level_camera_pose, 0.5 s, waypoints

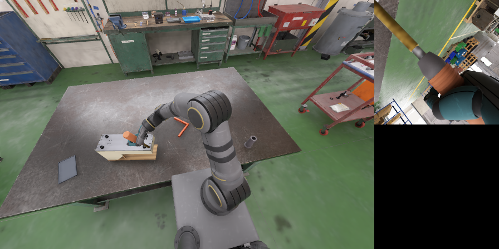R -281 505 276, -98 20 -5, 10 25 -96, 0, tips 30 55 85, 17 30 60, 5 29 59. Base. Camera 1549, 0 81 59, 100 0 0
R430626319402520495510525404000t500500500i500500500m500500500 B500500500

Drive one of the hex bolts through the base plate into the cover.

R432625323401514493509516402000t498503498i502508486m500510488
